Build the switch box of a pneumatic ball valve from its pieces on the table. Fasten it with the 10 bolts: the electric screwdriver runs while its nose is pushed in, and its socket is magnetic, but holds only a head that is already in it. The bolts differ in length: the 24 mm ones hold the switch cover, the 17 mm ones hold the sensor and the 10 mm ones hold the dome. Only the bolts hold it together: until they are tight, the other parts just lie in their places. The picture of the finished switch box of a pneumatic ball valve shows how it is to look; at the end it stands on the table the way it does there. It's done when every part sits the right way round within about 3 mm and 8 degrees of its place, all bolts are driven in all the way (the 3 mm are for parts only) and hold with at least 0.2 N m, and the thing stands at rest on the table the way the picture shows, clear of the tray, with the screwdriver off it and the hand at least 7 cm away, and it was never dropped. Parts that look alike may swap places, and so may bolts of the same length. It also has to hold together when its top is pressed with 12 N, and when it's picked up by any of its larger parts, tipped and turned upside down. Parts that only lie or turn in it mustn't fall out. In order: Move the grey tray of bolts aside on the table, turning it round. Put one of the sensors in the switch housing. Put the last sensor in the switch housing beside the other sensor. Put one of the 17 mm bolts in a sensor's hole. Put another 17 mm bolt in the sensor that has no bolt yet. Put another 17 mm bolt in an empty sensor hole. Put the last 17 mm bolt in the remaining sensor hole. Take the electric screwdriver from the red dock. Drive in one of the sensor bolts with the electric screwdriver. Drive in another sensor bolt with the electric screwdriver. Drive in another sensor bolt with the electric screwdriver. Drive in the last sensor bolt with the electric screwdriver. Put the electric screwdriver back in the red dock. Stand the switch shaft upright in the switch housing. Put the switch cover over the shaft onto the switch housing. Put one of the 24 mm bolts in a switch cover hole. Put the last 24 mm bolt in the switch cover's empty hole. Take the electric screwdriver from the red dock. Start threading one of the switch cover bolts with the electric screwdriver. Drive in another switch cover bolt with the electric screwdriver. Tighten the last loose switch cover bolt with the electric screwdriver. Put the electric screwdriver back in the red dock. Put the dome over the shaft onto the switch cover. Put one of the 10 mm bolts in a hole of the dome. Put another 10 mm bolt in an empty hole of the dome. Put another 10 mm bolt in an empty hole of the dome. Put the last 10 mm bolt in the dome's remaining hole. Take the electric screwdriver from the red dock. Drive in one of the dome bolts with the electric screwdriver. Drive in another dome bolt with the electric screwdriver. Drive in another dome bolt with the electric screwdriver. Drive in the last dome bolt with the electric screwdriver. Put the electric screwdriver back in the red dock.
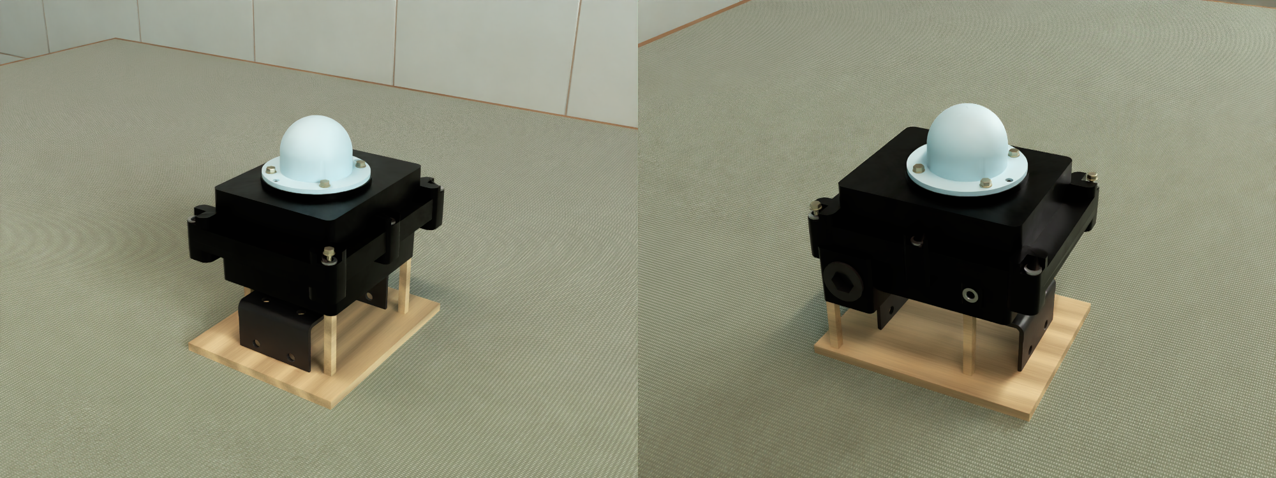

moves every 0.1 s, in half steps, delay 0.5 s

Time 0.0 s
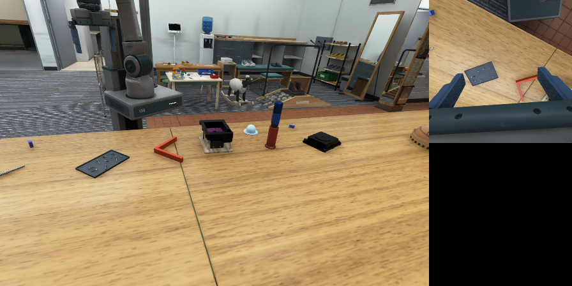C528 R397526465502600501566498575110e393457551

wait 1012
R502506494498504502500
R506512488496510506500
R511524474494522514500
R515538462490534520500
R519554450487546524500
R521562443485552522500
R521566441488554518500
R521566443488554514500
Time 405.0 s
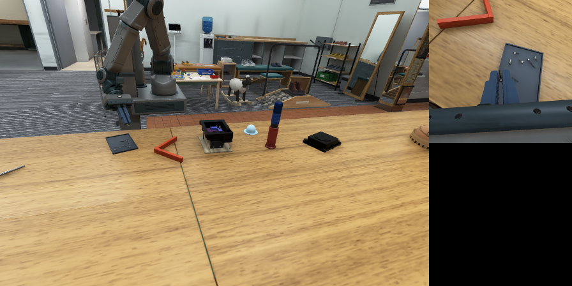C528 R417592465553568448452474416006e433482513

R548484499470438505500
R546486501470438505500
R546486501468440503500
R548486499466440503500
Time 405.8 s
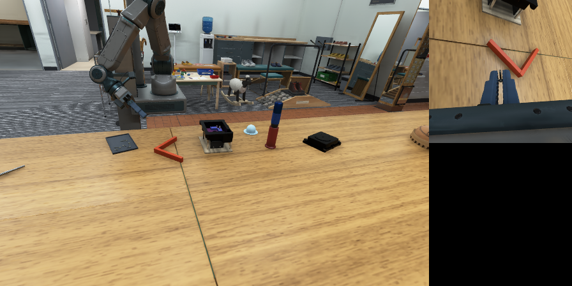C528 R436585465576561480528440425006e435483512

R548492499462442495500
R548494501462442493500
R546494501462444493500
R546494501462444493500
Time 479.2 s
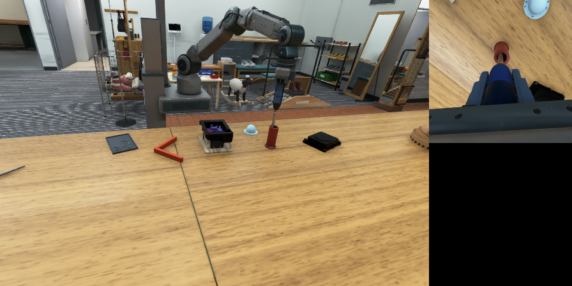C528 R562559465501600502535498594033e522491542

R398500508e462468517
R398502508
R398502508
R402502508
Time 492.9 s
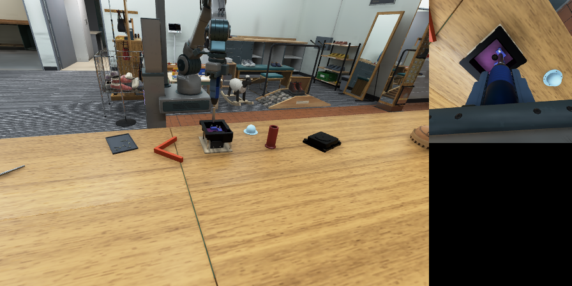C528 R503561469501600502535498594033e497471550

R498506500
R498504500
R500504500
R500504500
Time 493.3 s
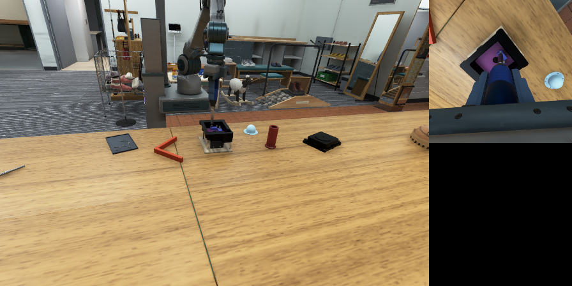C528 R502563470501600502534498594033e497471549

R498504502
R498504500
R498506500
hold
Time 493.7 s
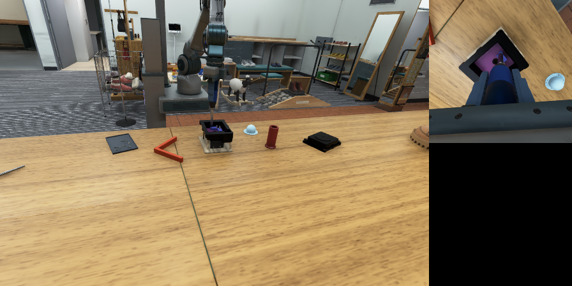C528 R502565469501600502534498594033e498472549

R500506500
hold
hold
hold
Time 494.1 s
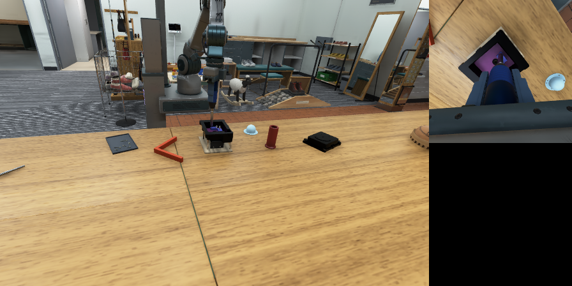C528 R502565470502600502535498594033e498472548

R498500500
hold
R500500500
R500500500
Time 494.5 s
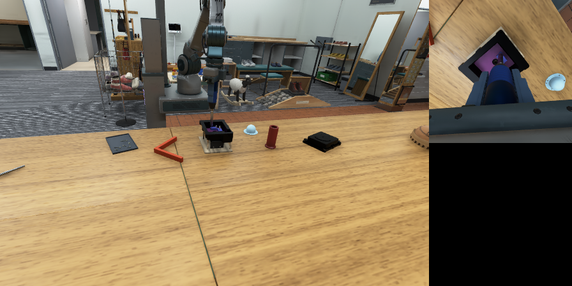C528 R502566470502600502534498594033e498472548

hold
R498502500
hold
hold
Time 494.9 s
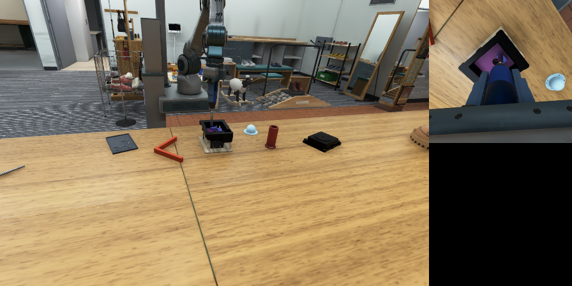C528 R502565470502600502534498594033e497472549

hold
hold
hold
hold
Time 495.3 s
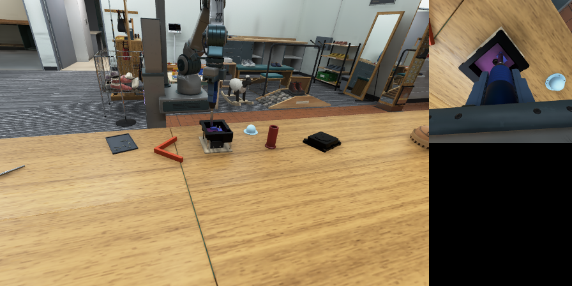C528 R502565469502600502535498594033e497472548

hold
hold
hold
hold
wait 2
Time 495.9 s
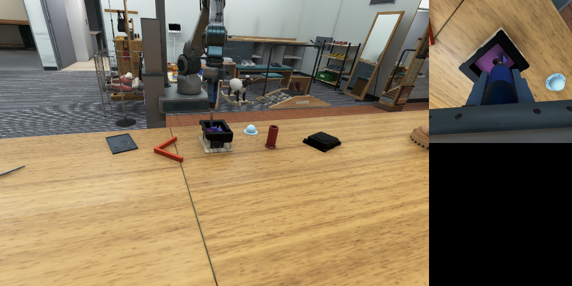C528 R502565469502600502534498594033e497472548

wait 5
R502500500
hold
hold
R500500500
R498500502
hold
R496500504
hold
R500498500
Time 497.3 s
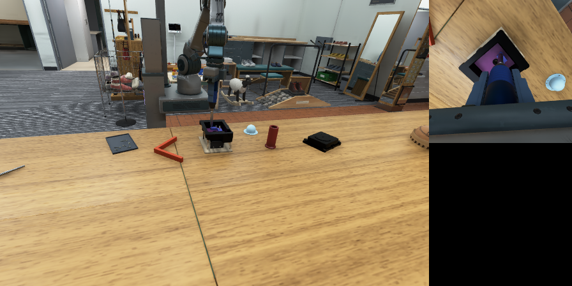C528 R502565469501600502534498594033e498472548

R502500502
hold
hold
R500500498
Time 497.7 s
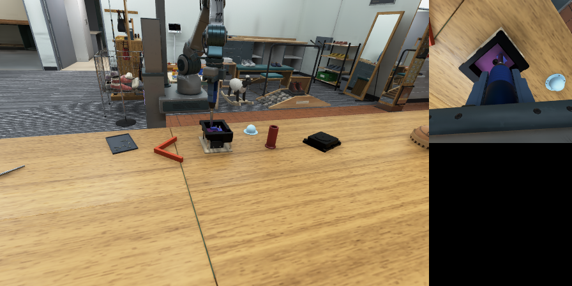C528 R501565470502600501534498594033e497471549

R498500496
R498500496
hold
R498500500
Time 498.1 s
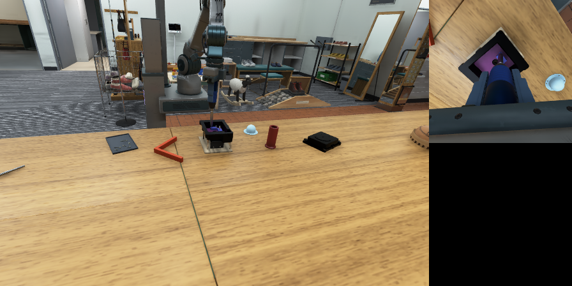C528 R502566470501600501534498594033e497471549

hold
hold
hold
R500500500
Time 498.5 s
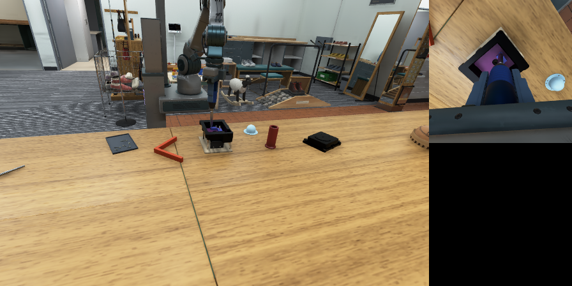C528 R502565470502600502535497594033e497472548

R502500500
R504500502
hold
R500500500
hold
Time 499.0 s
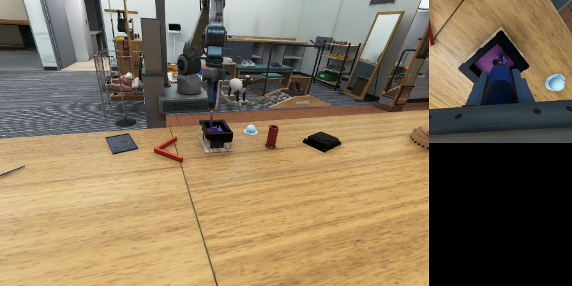C528 R502565470502600502534498594033e497472548

hold
hold
hold
R498500500
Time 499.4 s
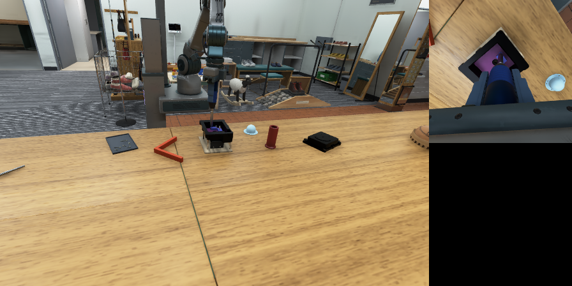C528 R502566470501600502534498594033e498472549

Re472492493
hold
hold
hold
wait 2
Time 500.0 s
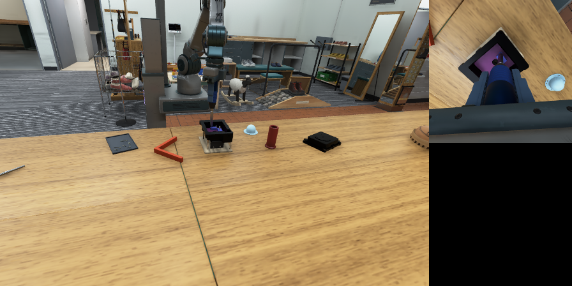C528 R502566470502600502534498594033e496471548

hold
R500500500
hold
hold
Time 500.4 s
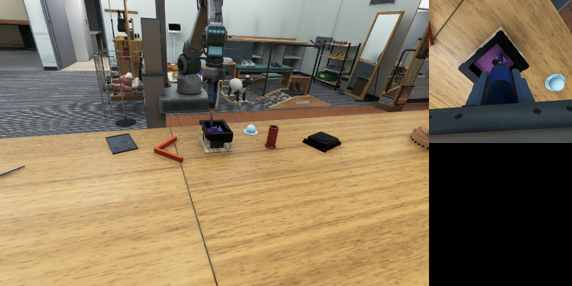C528 R502566470502600502534498594033e494471548

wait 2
R500502500
R500504500
R500506500
R500508500
hold
R500506500
R500506500
hold
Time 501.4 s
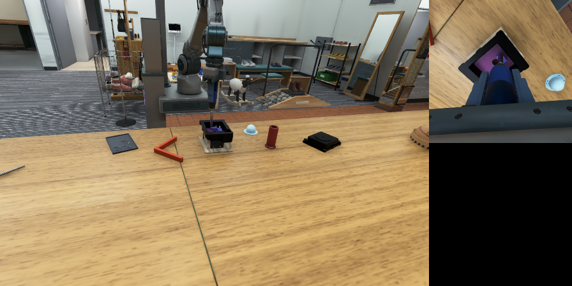C528 R502566470502600502534498594033e494471548

hold
hold
hold
hold
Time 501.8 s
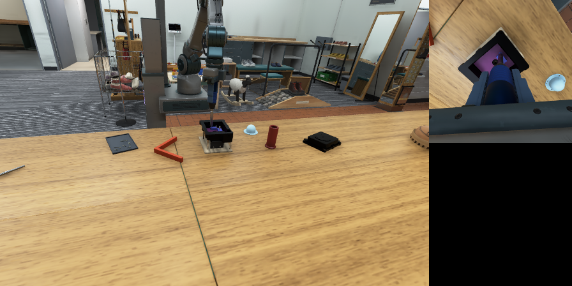C528 R502566470502600502534498594033e494471548

R500506500
hold
hold
R500506500
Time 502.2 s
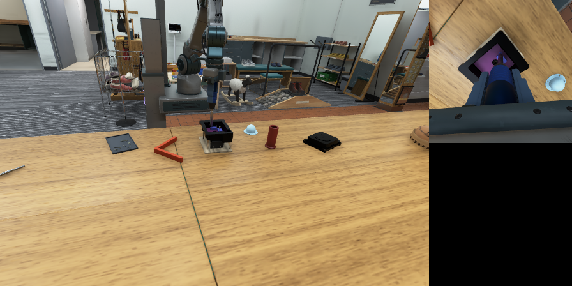C528 R502566470502600502534498594033e494471548

hold
hold
R500506500
hold
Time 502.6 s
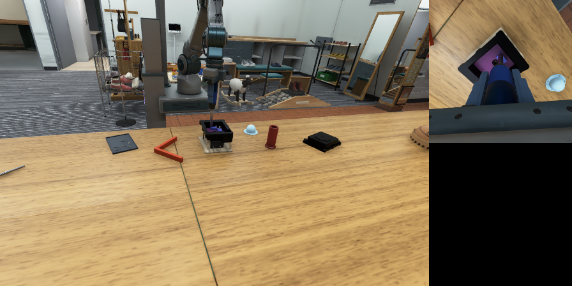C528 R502566470502600502534498594033e494471547

hold
R500506500
hold
hold
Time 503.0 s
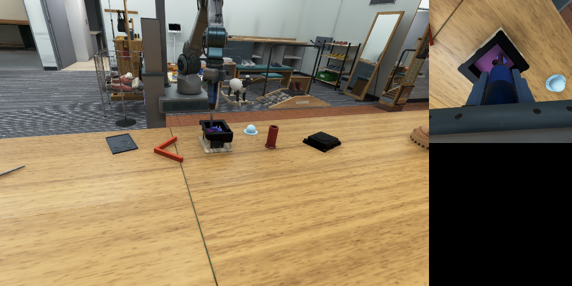C528 R502566470502600502534498594033e494471547

R500506500
hold
hold
hold
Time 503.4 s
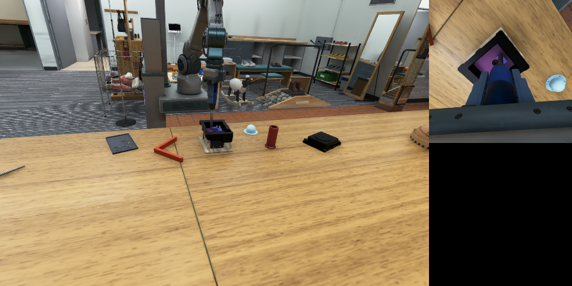C528 R502567470502600502534498594033e494471547

hold
R498506500
hold
R500506500
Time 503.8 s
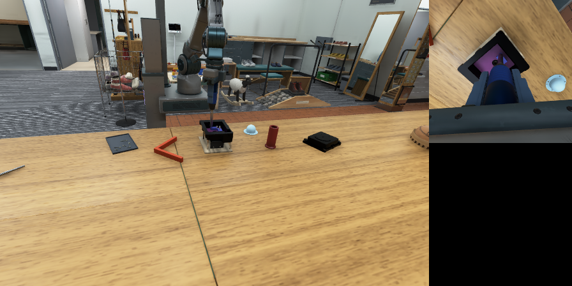C528 R502567470502600502534498594033e494471547

R500506500
hold
hold
R498506500
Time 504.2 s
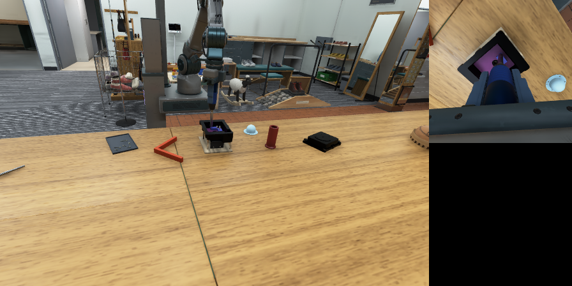C528 R502567470502600502534498594033e494471547

hold
hold
hold
R500506500
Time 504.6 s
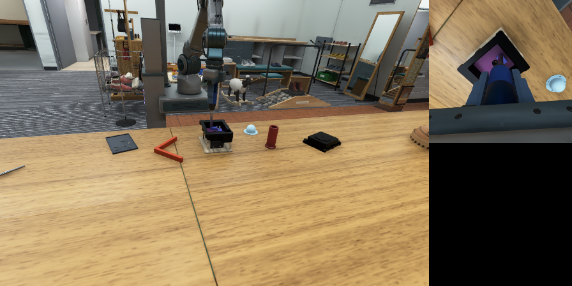C528 R502567470502600502534498594033e494471547

hold
hold
R500506500
hold
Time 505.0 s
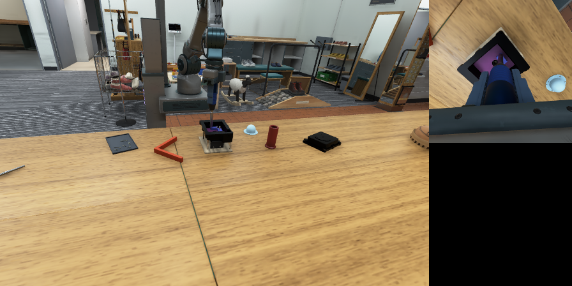C528 R502567470502600502534498594033e494471547

R500508500
hold
hold
hold
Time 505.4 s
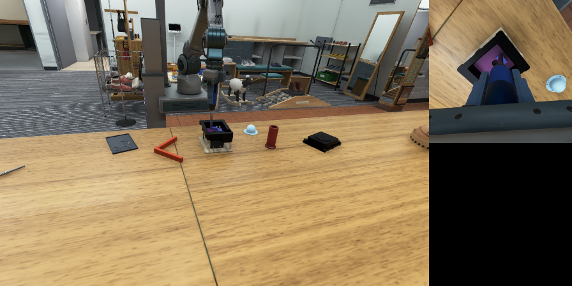C528 R502567470502600502534498594033e494471547

hold
R498508500
hold
R500508500
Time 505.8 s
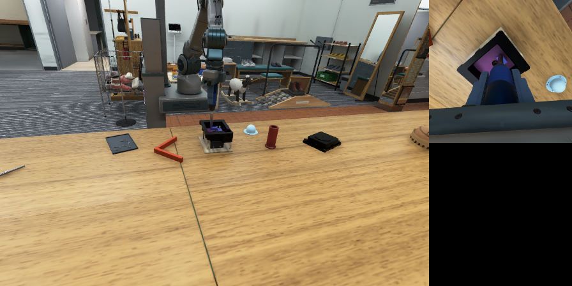C528 R502568470501600502534498594033e495471547

R500508500
R500510500
hold
R500510500
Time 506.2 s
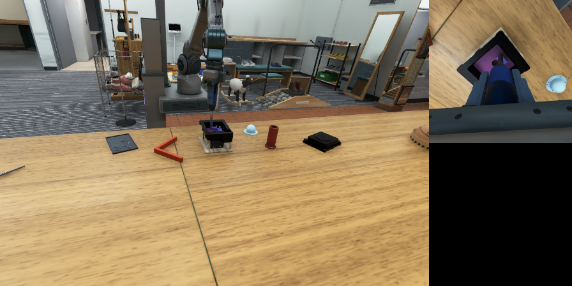C528 R502568470502600502534498594033e494471547

R500498500
hold
hold
hold
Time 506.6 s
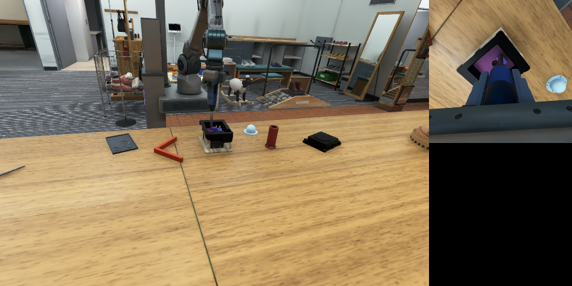C528 R502568470502600502534498594033e495471547

hold
hold
hold
R500500500
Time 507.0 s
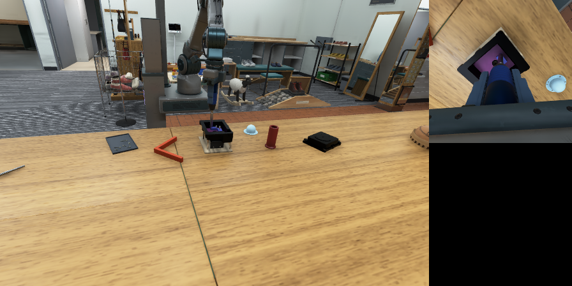C528 R502567470502600502534498594033e494471547

hold
R500500500
hold
hold
hold
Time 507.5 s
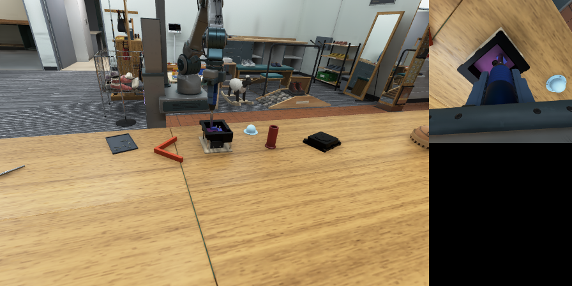C528 R502567470502600502534498594033e494471547

hold
hold
hold
hold
hold
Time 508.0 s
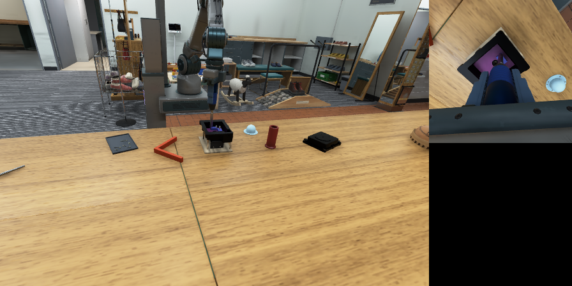C528 R502567470501600502534498594033e494471547

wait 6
R500504500
R500506500
hold
R500506500
hold
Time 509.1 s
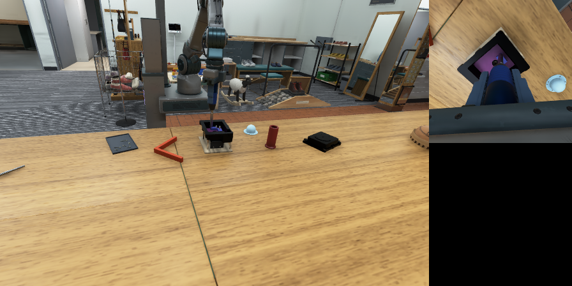C528 R502567470501600502534498594033e494471547

R500506500
hold
R498506500
hold
hold
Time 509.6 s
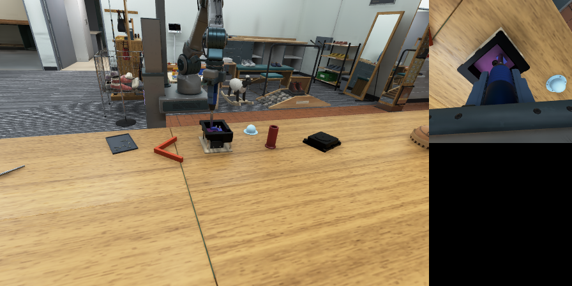C528 R502568470501600502534498594033e495471547

hold
R500506500
hold
hold
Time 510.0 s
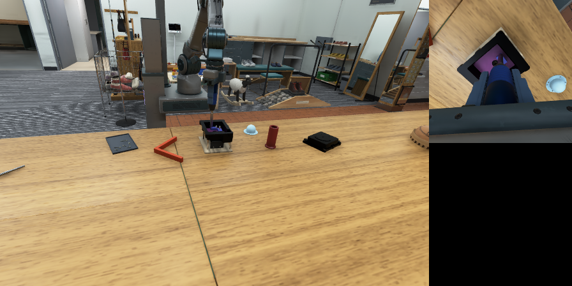C528 R502568470502600502534498594033e494471547

hold
hold
hold
hold
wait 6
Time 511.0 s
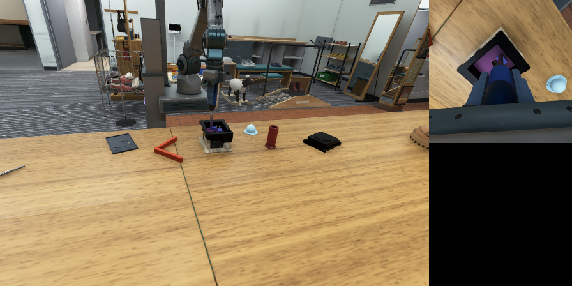C528 R502568470502600502534498594033e494471547

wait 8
R500504500
R500502500
R500496500
R502488500
R506480496
R514468492
R520466490
